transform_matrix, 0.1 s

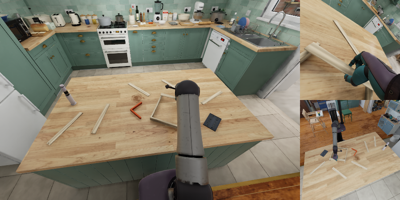R 748 -198 53, 0 0 -100, 89 -46 0, 16, tips 15 26 124, 15 69 125, 7 45 64, -10 41 57, -22 41 52. Base. Camera 24 142 790, 70 -9 -71, -13 -99 0
matrix: 0.459 0.888 -0.002 0.748 0.888 -0.459 0.001 -0.198 0.000 -0.002 -1.000 0.053; gripper: 0.016; thumb: 0.015 0.026 0.124; index: 0.015 0.069 0.125; middle: 0.007 0.045 0.064; ring: -0.010 0.041 0.057; little: -0.022 0.041 0.052
base: 0.000 0.000 0.000

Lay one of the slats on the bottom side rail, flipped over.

matrix: 0.482 0.876 -0.003 0.765 0.876 -0.482 0.001 -0.207 -0.001 -0.003 -1.000 0.071; gripper: 0.000; thumb: 0.016 0.035 0.123; index: 0.016 0.061 0.123; ring: -0.011 0.042 0.056; little: -0.021 0.041 0.052
